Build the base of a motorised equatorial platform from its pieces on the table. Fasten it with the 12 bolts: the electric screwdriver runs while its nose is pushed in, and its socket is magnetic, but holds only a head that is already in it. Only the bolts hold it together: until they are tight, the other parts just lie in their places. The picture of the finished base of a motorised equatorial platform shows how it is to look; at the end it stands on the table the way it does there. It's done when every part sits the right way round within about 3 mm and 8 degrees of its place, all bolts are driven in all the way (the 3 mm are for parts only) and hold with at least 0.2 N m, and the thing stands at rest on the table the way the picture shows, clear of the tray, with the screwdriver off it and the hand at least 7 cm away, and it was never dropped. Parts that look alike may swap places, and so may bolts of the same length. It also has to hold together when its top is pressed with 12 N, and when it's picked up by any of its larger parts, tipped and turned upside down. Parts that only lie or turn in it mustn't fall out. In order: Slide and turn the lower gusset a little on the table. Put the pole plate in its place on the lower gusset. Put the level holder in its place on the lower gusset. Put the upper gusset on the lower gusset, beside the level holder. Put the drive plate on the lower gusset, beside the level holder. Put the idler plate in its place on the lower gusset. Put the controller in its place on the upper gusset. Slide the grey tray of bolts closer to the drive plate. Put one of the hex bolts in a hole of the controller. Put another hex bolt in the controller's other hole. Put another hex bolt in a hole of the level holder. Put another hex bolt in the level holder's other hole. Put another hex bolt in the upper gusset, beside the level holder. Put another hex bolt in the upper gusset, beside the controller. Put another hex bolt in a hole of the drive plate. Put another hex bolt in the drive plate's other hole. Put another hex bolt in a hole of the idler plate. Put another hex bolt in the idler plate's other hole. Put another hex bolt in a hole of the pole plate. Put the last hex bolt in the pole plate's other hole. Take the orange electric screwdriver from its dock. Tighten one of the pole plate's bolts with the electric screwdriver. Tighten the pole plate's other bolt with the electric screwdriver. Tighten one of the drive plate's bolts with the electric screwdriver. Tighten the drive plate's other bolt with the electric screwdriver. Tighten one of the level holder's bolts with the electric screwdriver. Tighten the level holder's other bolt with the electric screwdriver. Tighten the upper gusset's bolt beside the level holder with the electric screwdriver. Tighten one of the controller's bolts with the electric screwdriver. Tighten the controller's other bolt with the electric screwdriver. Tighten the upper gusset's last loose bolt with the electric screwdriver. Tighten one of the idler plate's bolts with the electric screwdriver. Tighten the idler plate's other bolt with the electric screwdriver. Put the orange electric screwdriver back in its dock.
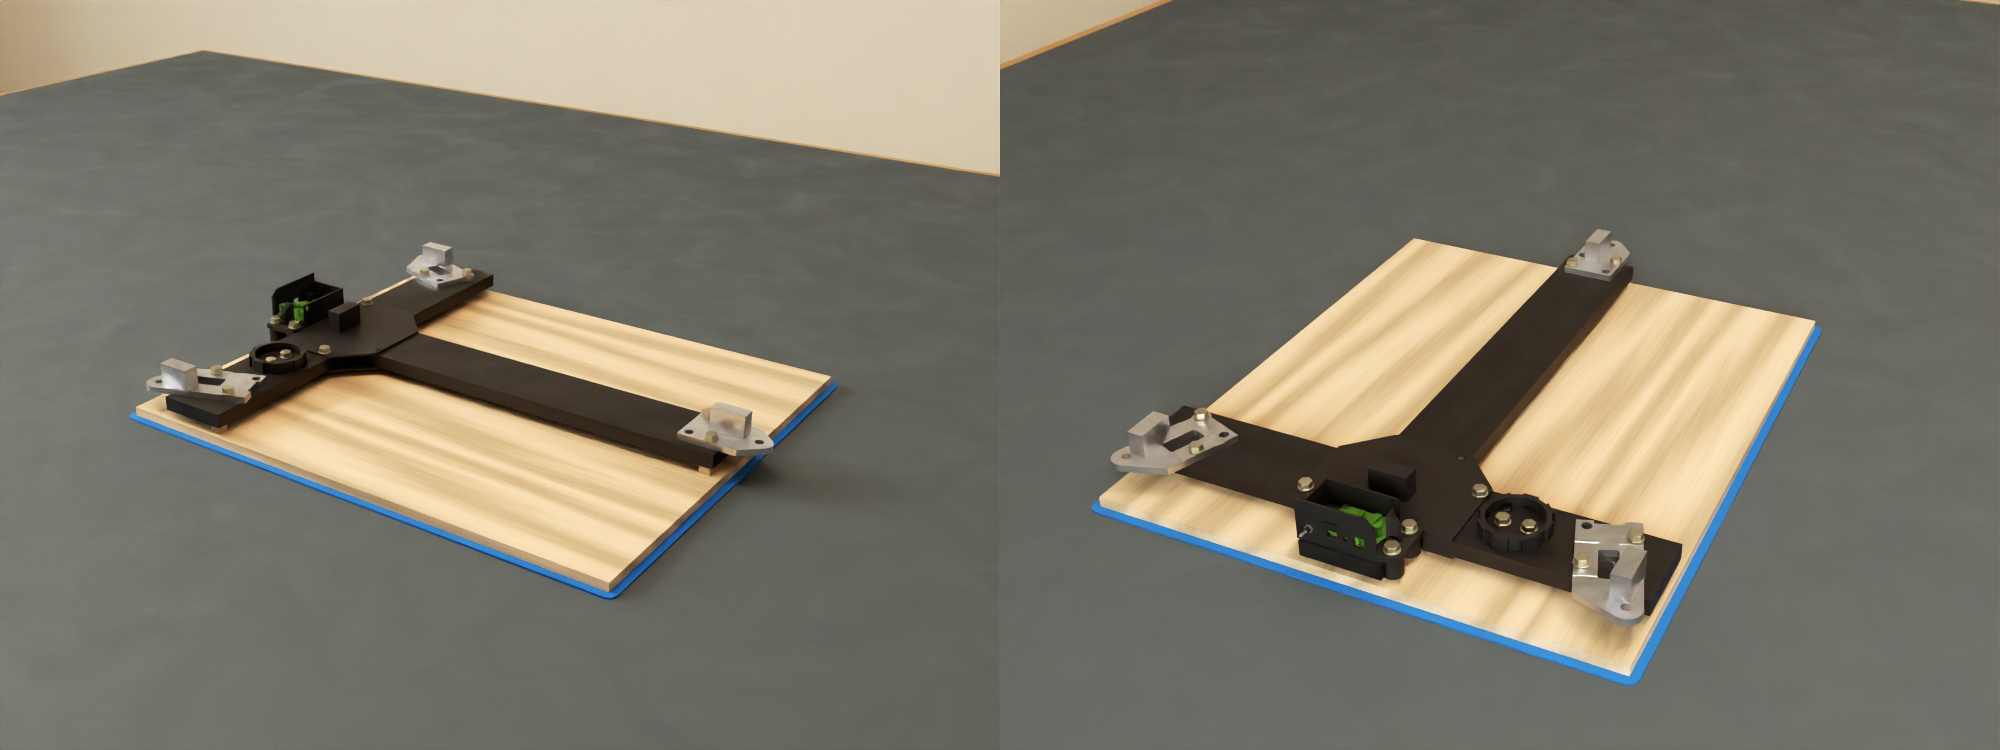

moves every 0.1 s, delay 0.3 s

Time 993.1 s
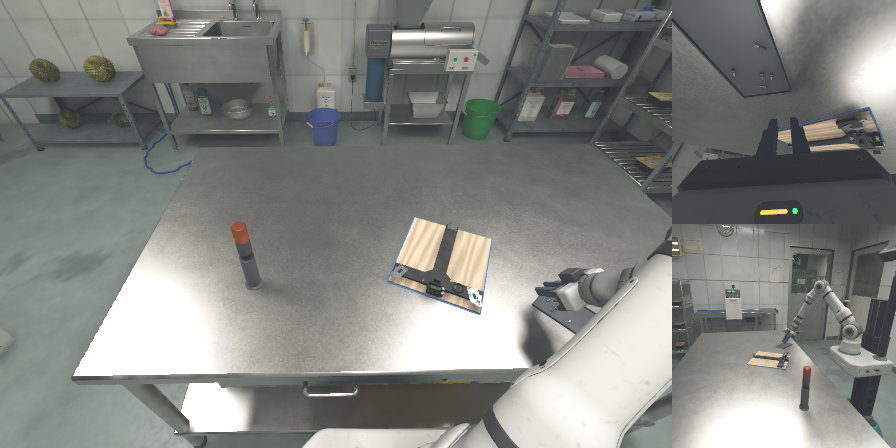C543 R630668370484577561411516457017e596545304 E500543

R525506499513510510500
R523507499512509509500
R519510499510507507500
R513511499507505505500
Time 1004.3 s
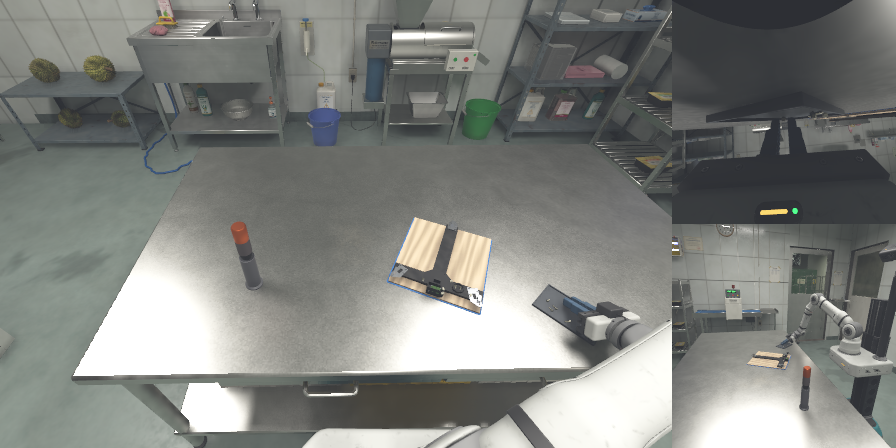C543 R650680369487546588401500485011e620570300 E500543

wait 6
R500501500500500500497
hold
hold
R500501500499500500497
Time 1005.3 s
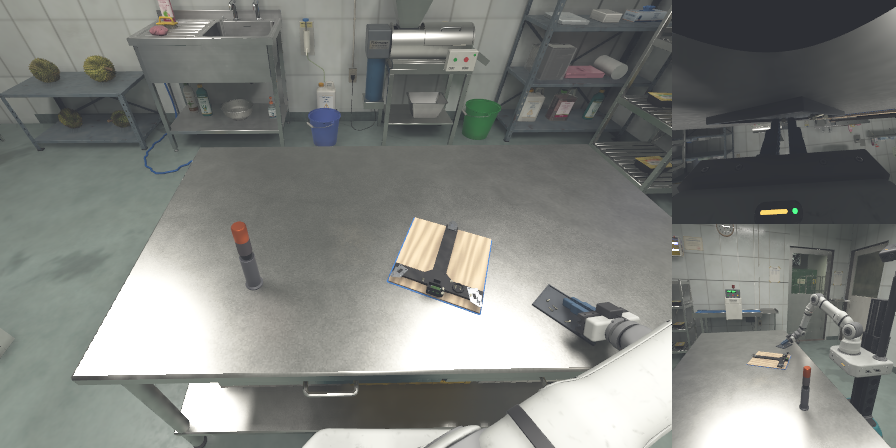C543 R651680370487546588401500485011e620570300 E500543

hold
hold
hold
hold
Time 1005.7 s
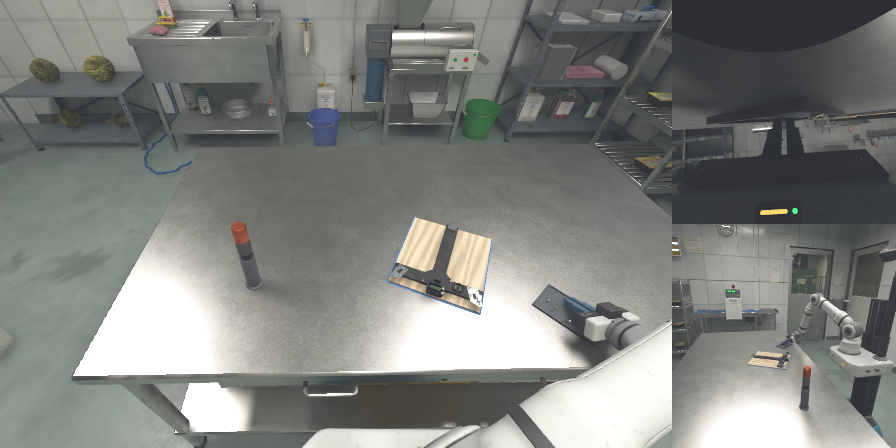C543 R651680370487546588401500485006e620570300 E500543

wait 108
R499499500
R499495500
R498489500499500500500
R495484501497500500500
R489483502492500499500
R481487503488500499500
R477490503485500498500
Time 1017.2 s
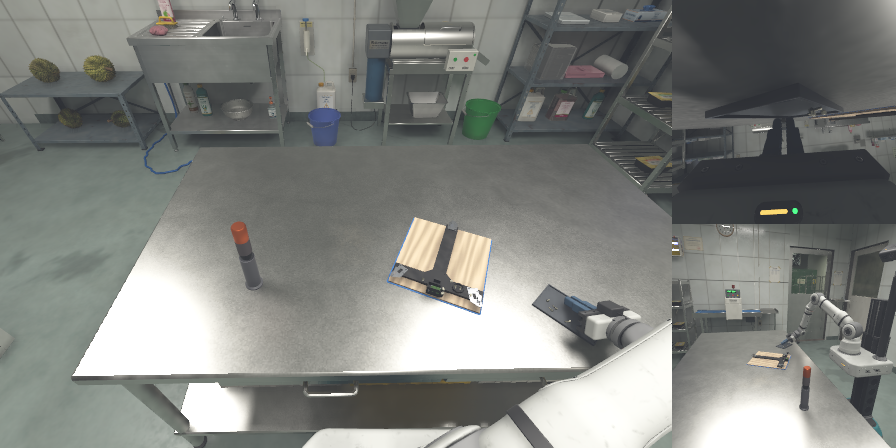C543 R650677370487547587401500485006e617565300 E500543

R475492503482500498500
R474493503482500498500
R473494503482500498500
R474495503482500498500
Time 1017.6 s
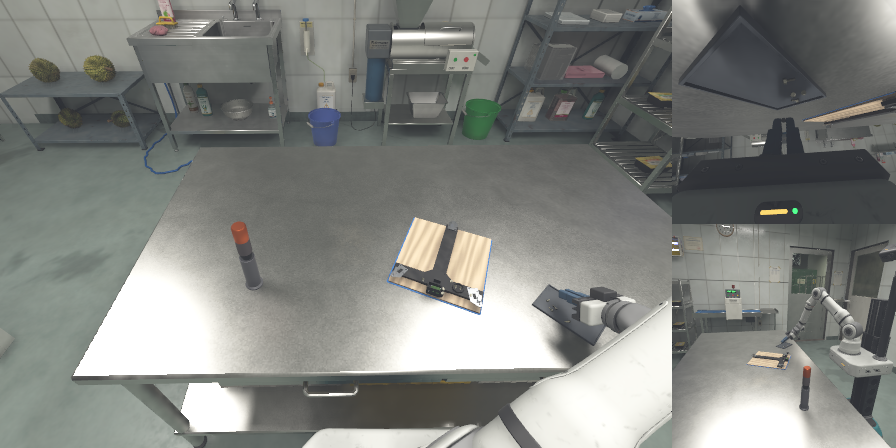C543 R643672371488560579401499485006e609556302 E500543

R475495503483501498500
R477496503485501499500
R480497503486500499500
R482498502487500499500
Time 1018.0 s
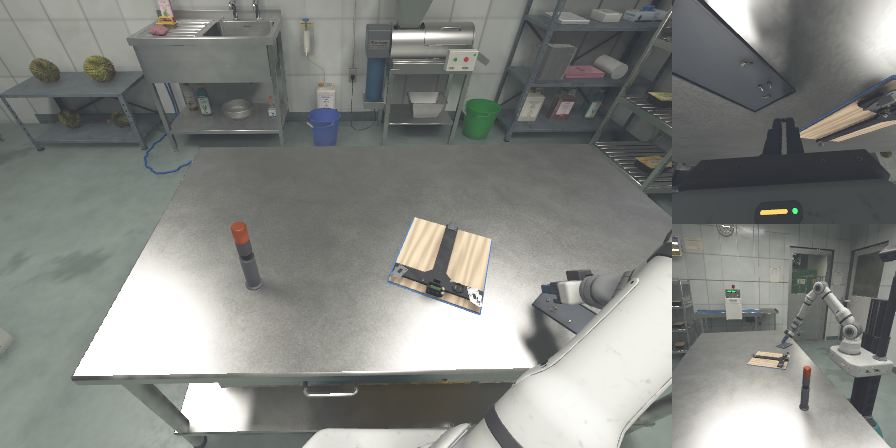C543 R631669372490580559401498486006e595545306 E500543

R483498502488501498500
R483499502488501498500
R482500502488500499500
R481500503488500499500
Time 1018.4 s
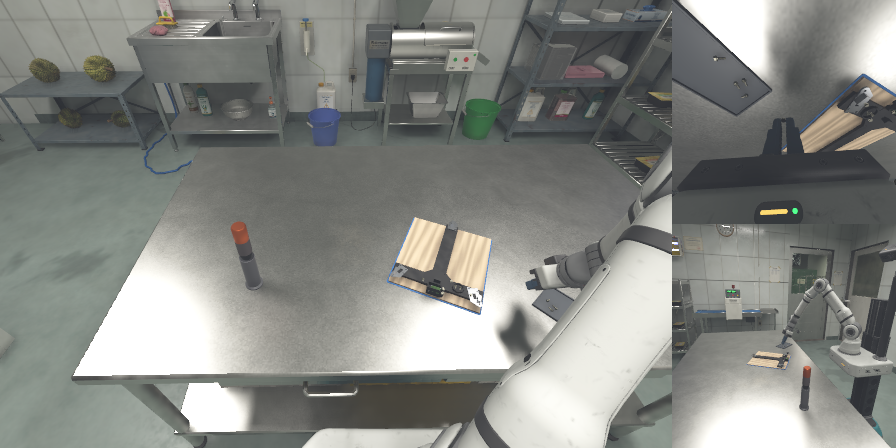C543 R622668373492591541401497487006e586541310 E500543

R480500503487501499500
R479501503485501498500
R477502503484501498500
R475502503483501498500
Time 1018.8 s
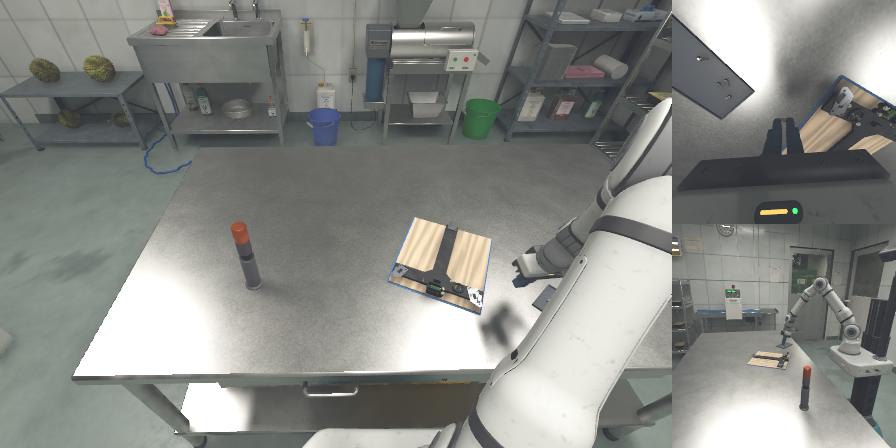C543 R614668374495597524401498488006e579539314 E500543

R475502502482501497500
R476503503482501497500
R476505503484500498500
R481507502487500498500
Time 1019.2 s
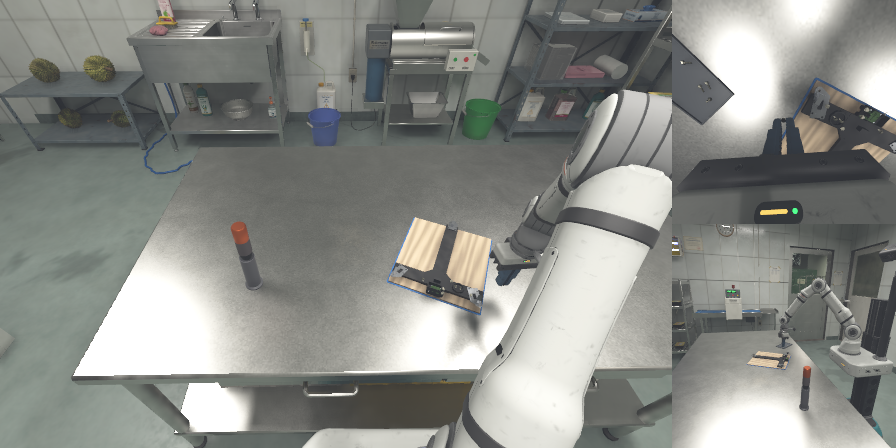C543 R603668375499600497401498490006e571542323 E500543

R487511501492501499500
R493512501496500500500
R498509500
R500505499
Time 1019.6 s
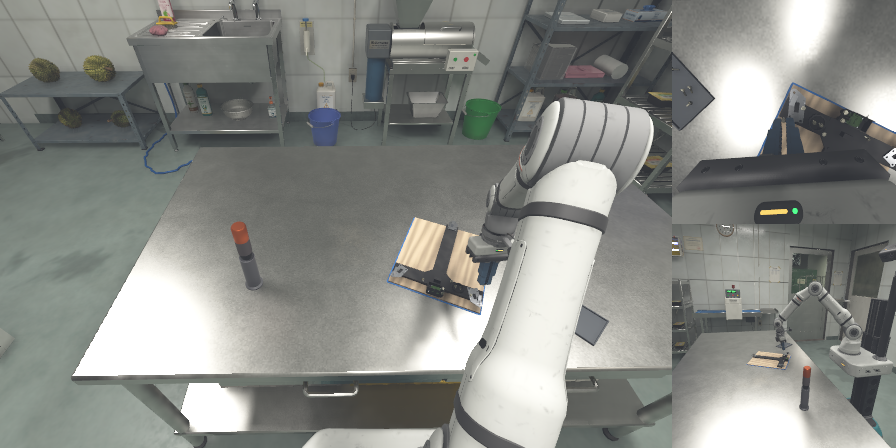C543 R594671376503597475400500490006e567548332 E500543

R500502500
hold
R500500500
hold
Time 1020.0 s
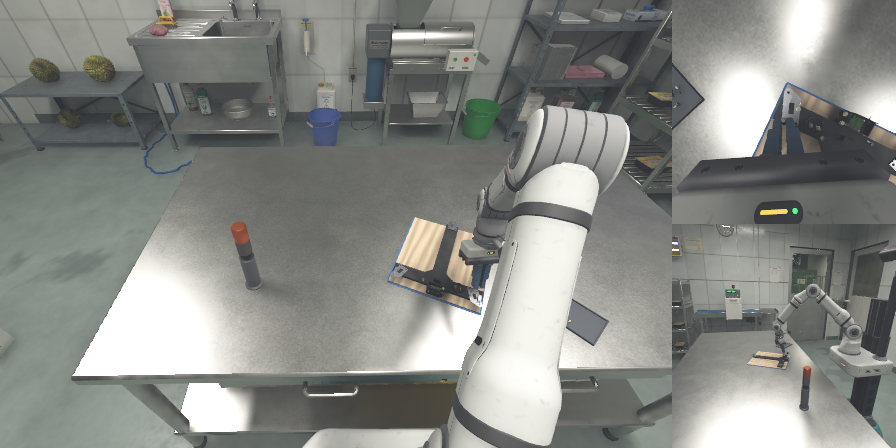C543 R593675376502596473400500490006e567550334 E500543

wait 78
R500501500
R500502500
R500502500
R500502499
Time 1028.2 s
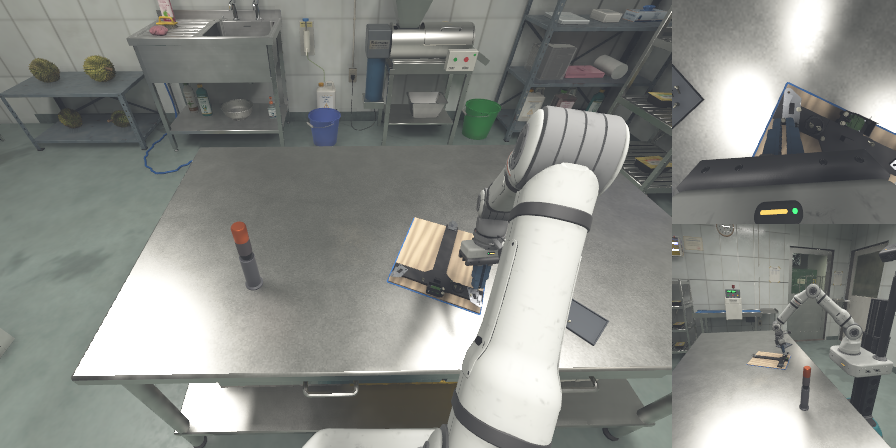C543 R593675376502596473400500490006e567550334 E500543

R500502499
R500502500
R500502500
R500502500
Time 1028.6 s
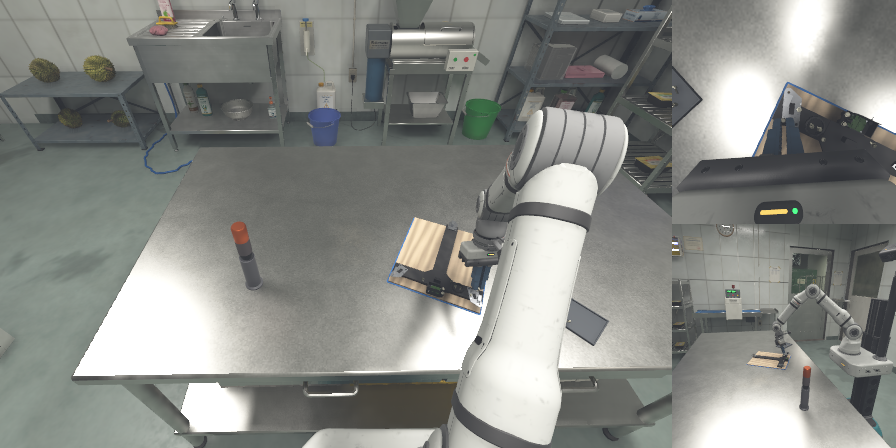C543 R593676376502596473400500490006e568551334 E500543

hold
hold
hold
hold
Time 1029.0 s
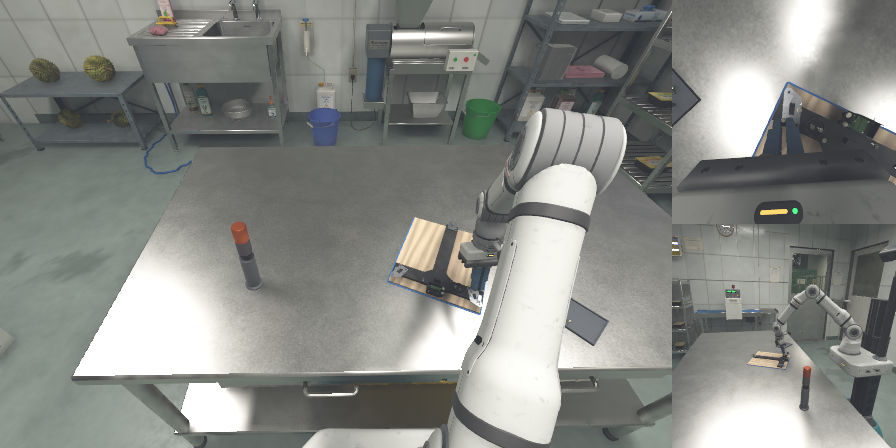C543 R593677376502596473400500490006e568551334 E500543

hold
hold
hold
hold
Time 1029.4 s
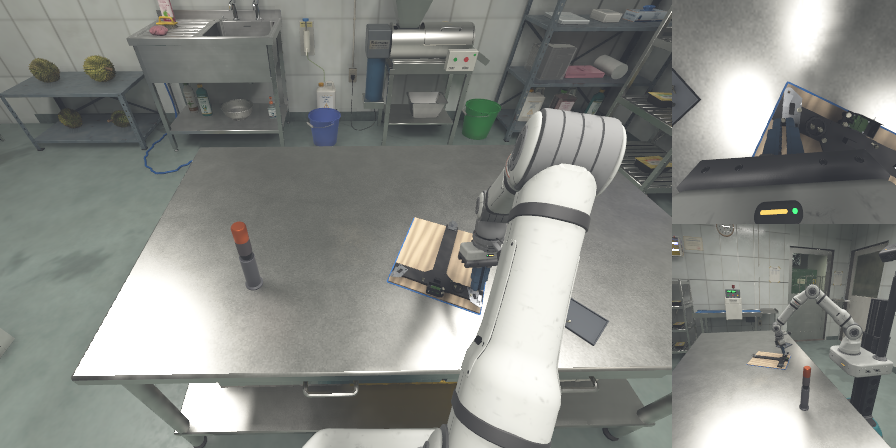C543 R593677376502596473400500490006e568551334 E500543

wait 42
R500500500500500500505
hold
hold
hold
hold
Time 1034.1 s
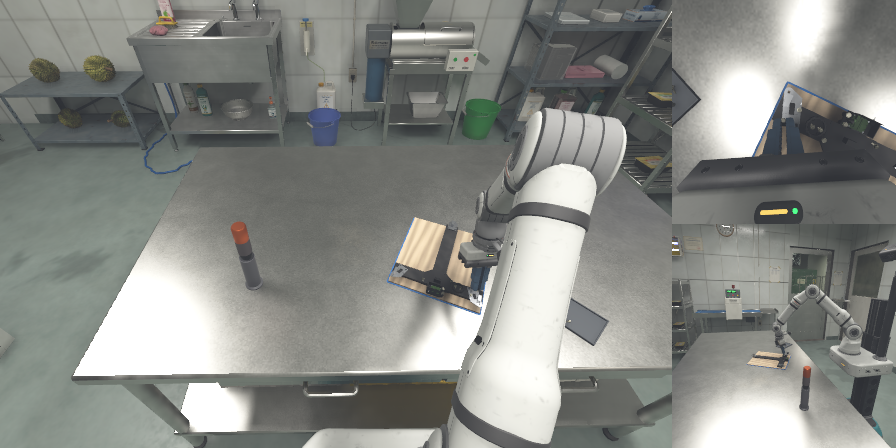C543 R593677376502596473400500490007e568551335 E500543

hold
hold
hold
hold
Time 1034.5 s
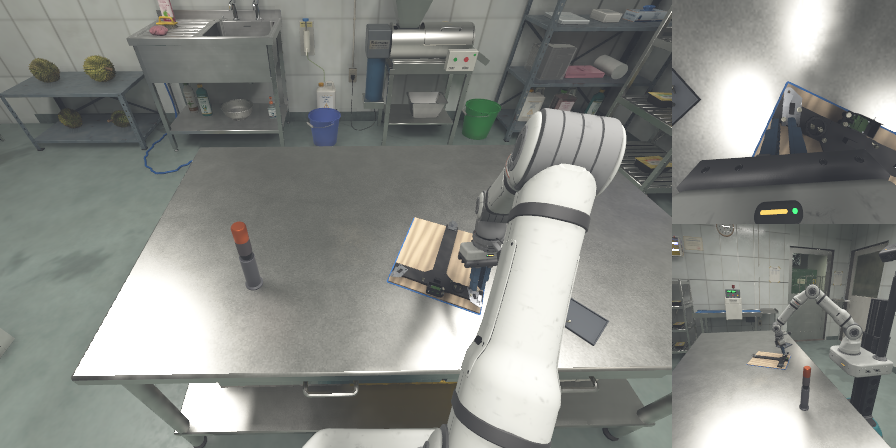C543 R593677376502596473400500490011e568551335 E500543

hold
hold
hold
hold
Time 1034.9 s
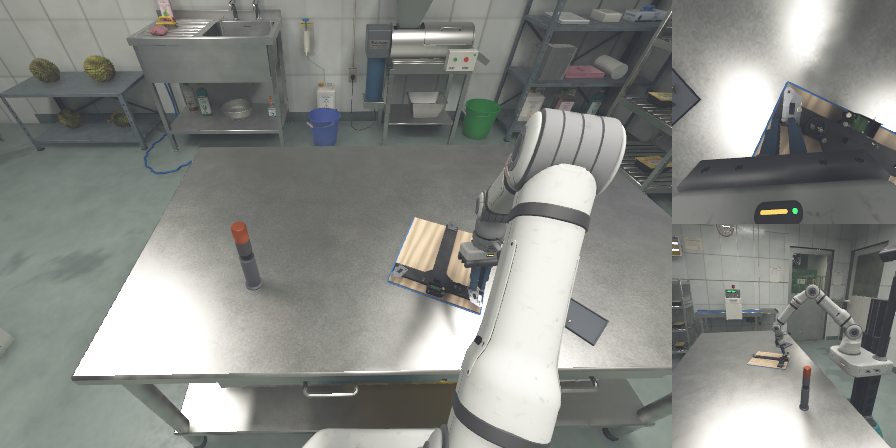C543 R593677376502596473400500490011e568551335 E500543

hold
hold
hold
hold
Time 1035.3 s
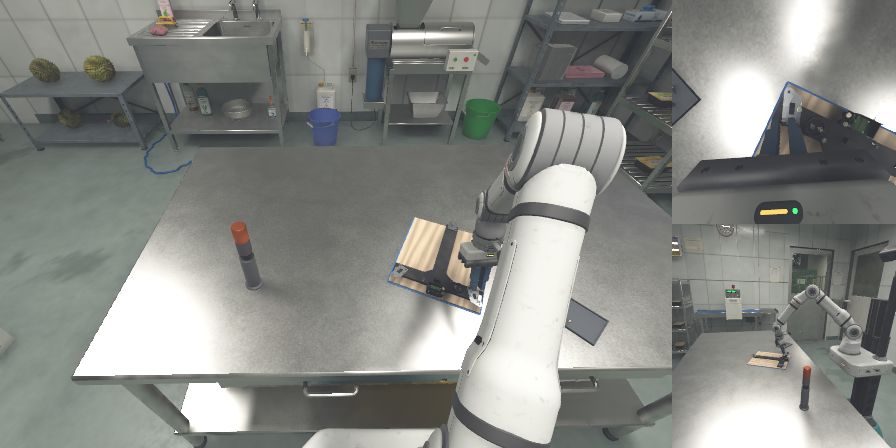C543 R593677376502596473400500490011e568551335 E500543

hold
hold
hold
hold
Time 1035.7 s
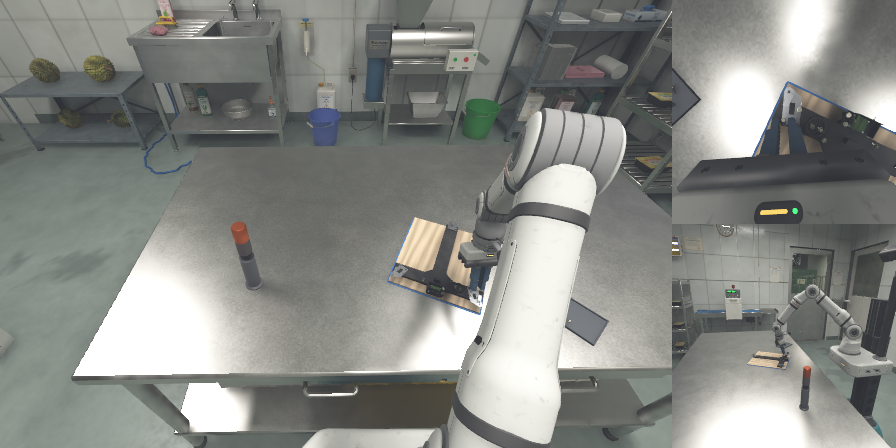C543 R593677376502596473400500490011e568551335 E500543

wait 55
R500498499
R500494499
R502489499500501500500
R507484498501502500500
R515482495502503500497
R527486490504505500500
R538492487506507499500
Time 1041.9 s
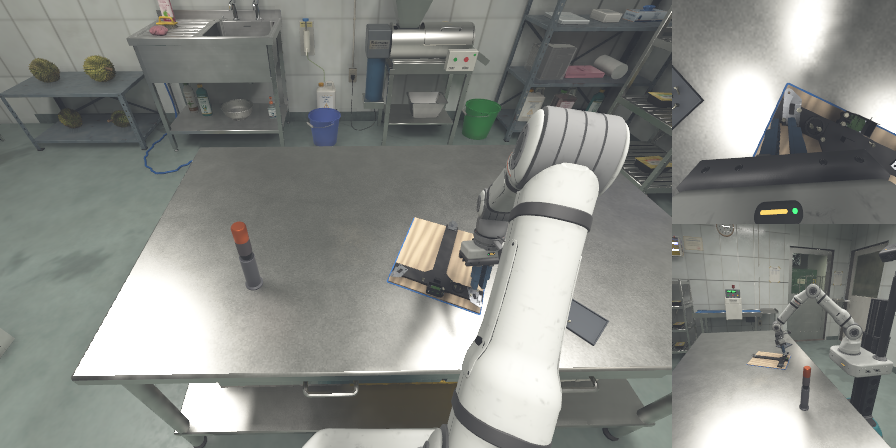C543 R593674376502596473400500491011e568550333 E500543

R545498485508509499500
R547502484508510499497
R548504483508510499500
R547507483508509499500
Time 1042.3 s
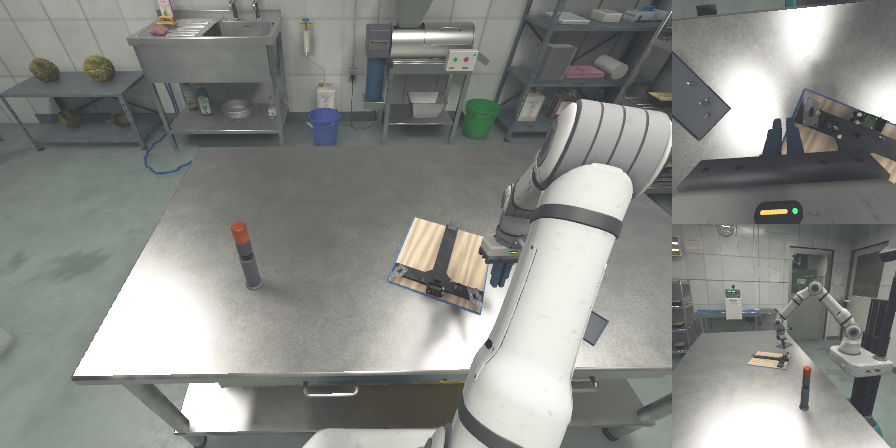C543 R604669372501598479400500498006e573546327 E500543

R547509483508509499500
R543512485507508499500
R535514488506507499500
R524514492504505500500
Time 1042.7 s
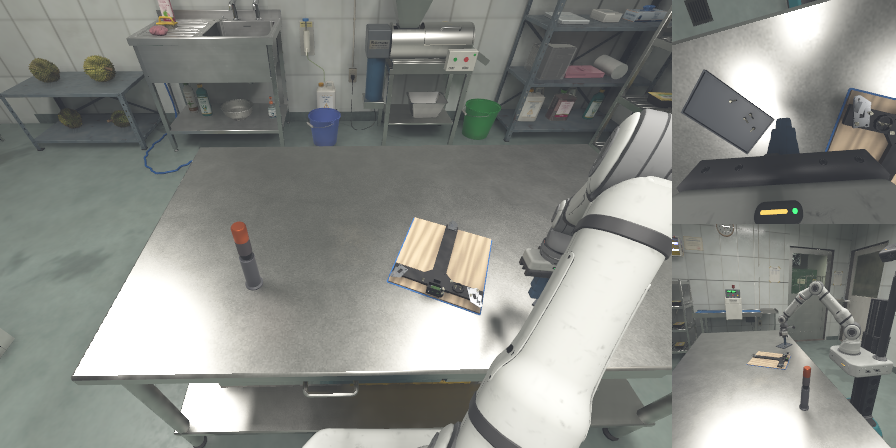C543 R627671365499600493401500515000e587547318 E500543

R512512496
R504508499501501499500
hold
hold
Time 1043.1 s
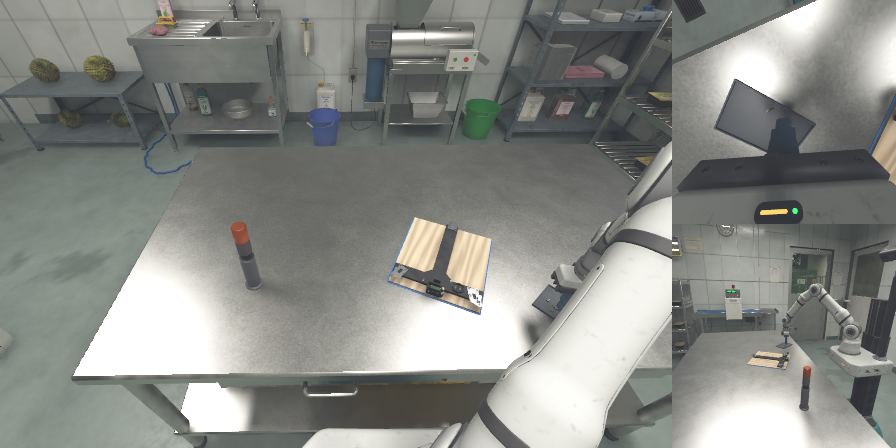C543 R641677360499600501403499524000e595551316 E500543

R500500500
hold
hold
hold
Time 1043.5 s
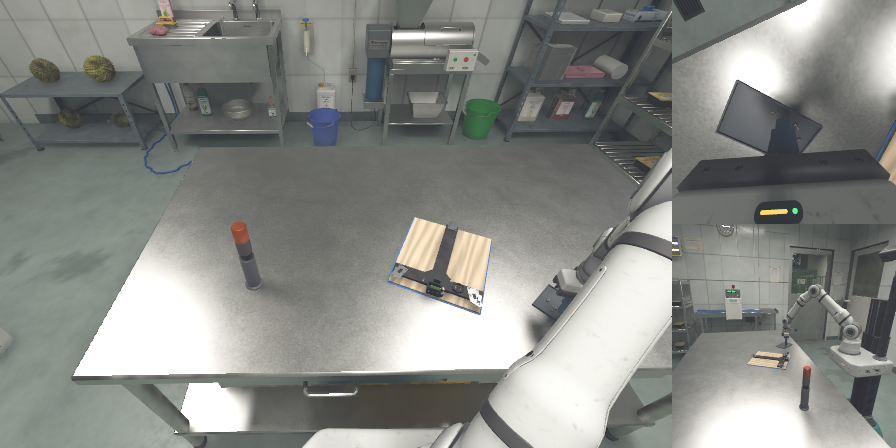C543 R641678360500600501403500524000e595552316 E500543

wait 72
R500501500
R501502500
R501504500
R501506501
R500506501
R500505501
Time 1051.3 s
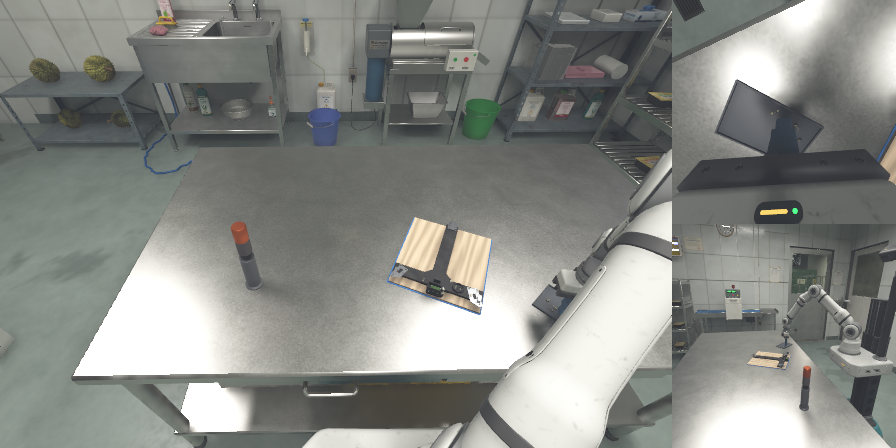C543 R642679360500600501403500524000e595552316 E500543

R500503502
R501501504
R501501504
R502500505
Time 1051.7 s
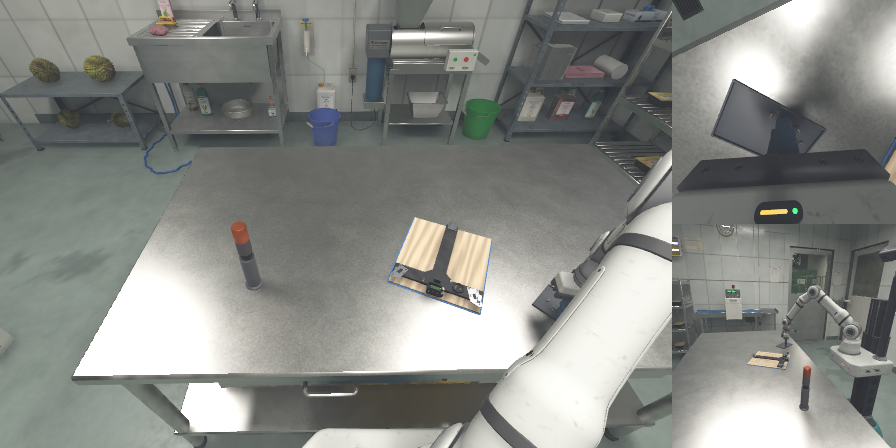C543 R642682361500600501403500524000e596554318 E500543

R503500505
R504500505
R504500505
R503499505
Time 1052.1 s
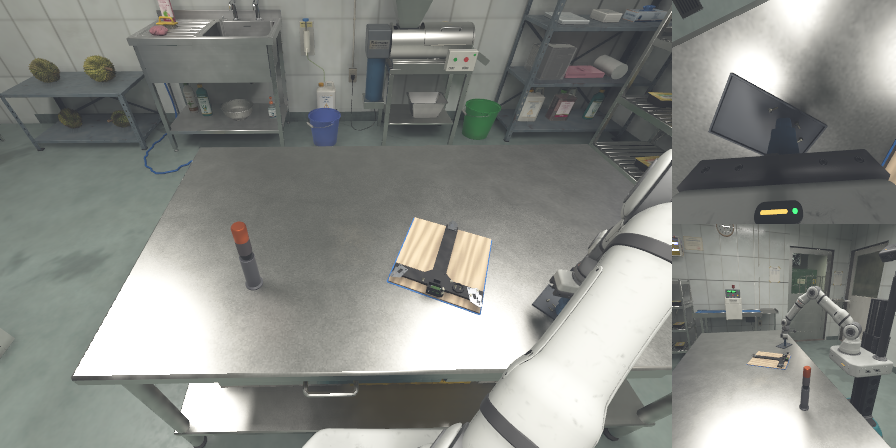C543 R642682363500600501403500524000e596555318 E500543

R502499503
R501498500
R501495499
R500493498
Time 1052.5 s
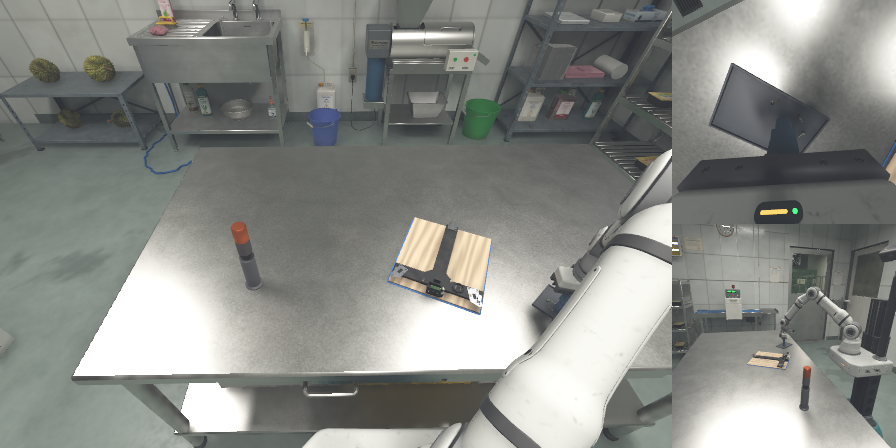C543 R644682365500600501403500524000e597556319 E500543

R500493497
R500494498
R500496499
hold
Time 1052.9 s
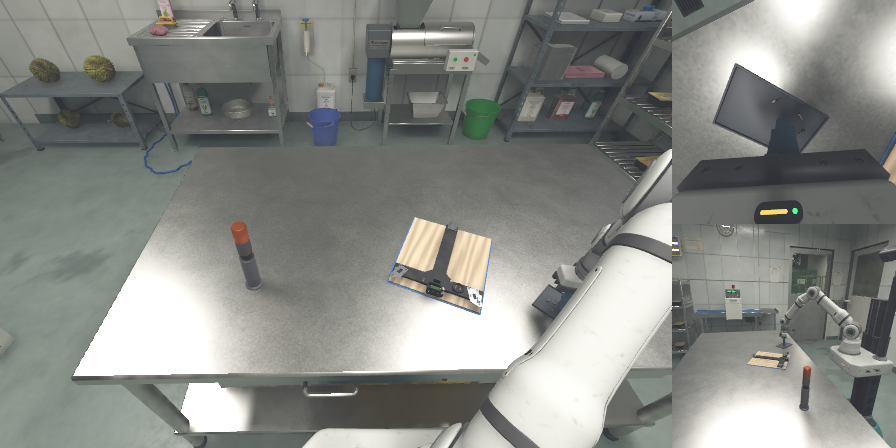C543 R644680364500600501403500524000e597555319 E500543

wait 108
R499498500501500500500
R499496500503499500517
R498495500507498500500
R497495500512497499500
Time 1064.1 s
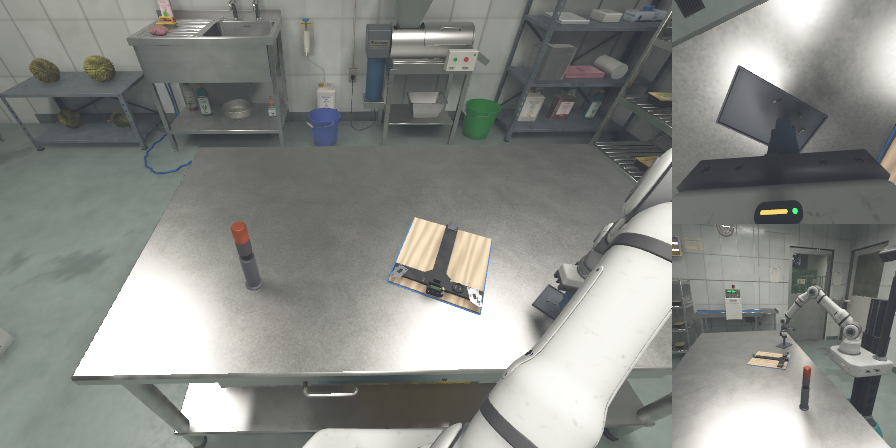C543 R644678364500600501403500524000e596554318 E500543

R496497500514497499500
R496498500514497499500
R497499501514497499500
R496499501513497498500
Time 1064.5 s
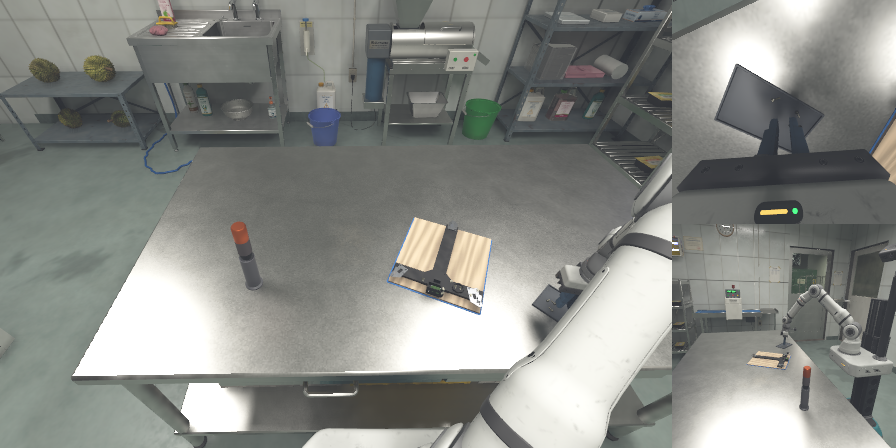C543 R643677364500599512402498522017e595551314 E500543

R497500500511497498500
R497500501510497499500
R498500501510498499500
R498499500509498499500
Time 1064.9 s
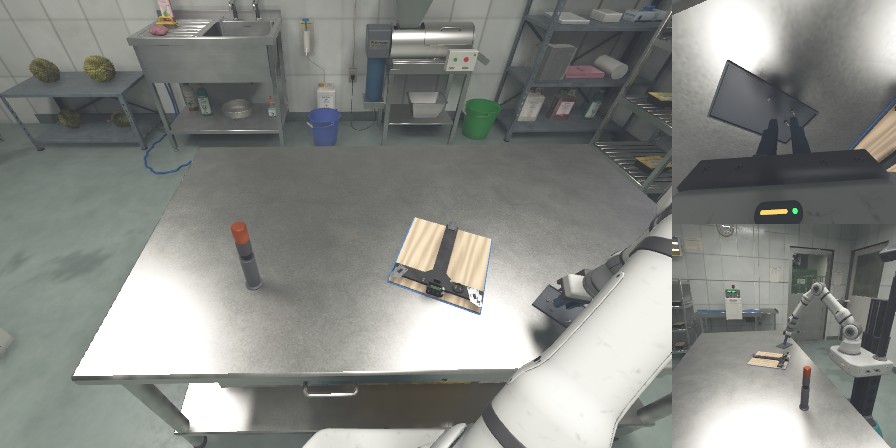C543 R641676364501595532401496517017e596547310 E500543

R497499500509498498500
R497500500510498498500
R497501501511498498500
R497501501512497498500
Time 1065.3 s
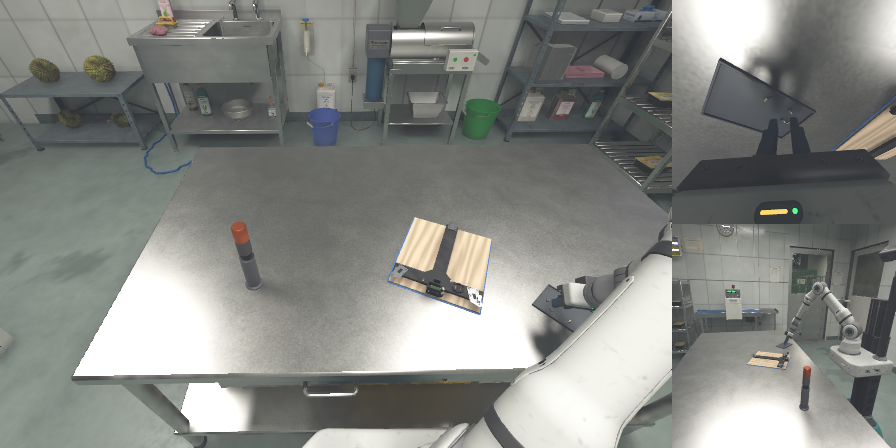C543 R640676364502589545401496513017e597547307 E500543

R496500500513497497500
R497500500514497497500
R497500501512498498500
R499501501508499498500
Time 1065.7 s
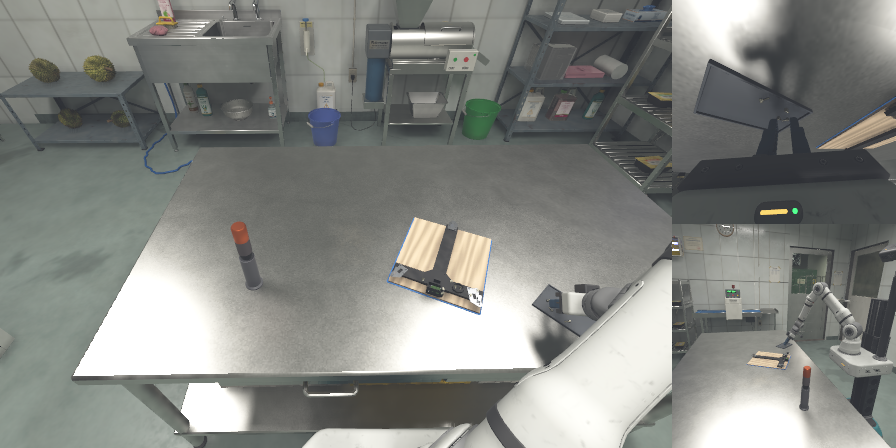C543 R639676365503581559400497509017e600548304 E500543

R499500500
hold
hold
hold
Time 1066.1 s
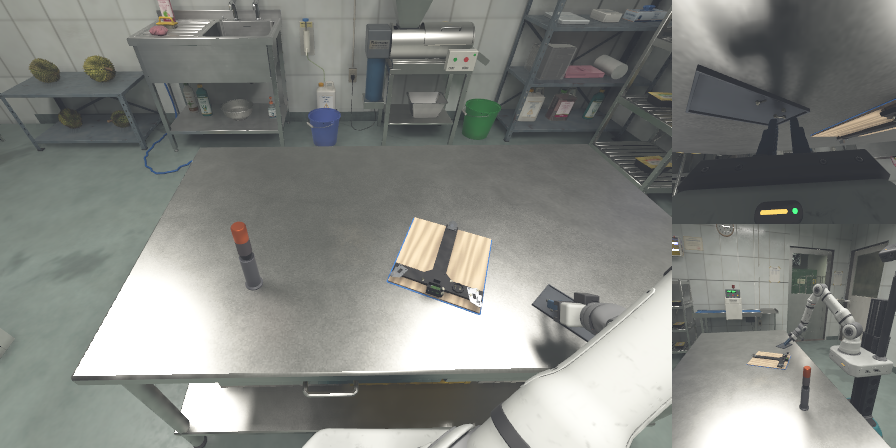C543 R638676365504570572400500506017e603550303 E500543

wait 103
R500500500501499500500
R500500500501498500493
R500501500500497500500
R500502500500496500500
